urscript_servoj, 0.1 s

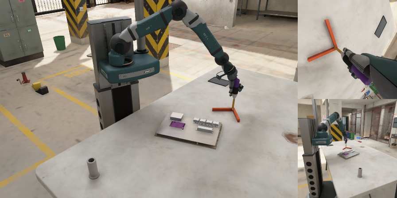R joints -63 56 87 0 -107, 397 593 147, 79 30 -53, -61 49 -62, 0, tips 71 92 79, 22 51 86, 5 43 73. Torso joints 716. Base. Camera 1314 -433 815, -80 37 -48, 44 90 -4
servoj([-1.1079, 0.9749, 1.5238, -0.0016, -1.8727])
rq_move(255)
set_thumb([0.071, 0.092, 0.079])
set_index([0.022, 0.051, 0.086])
set_middle([0.005, 0.043, 0.073])
set_torso([0.716])
set_base([0.000, 0.000, 0.0000])

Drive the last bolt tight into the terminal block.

servoj([-1.1082, 0.9676, 1.5301, -0.0053, -1.8713])
set_thumb([0.064, 0.096, 0.080])
set_index([0.022, 0.049, 0.082])
set_middle([0.005, 0.044, 0.067])
set_base([0.000, 0.000, 0.0005])
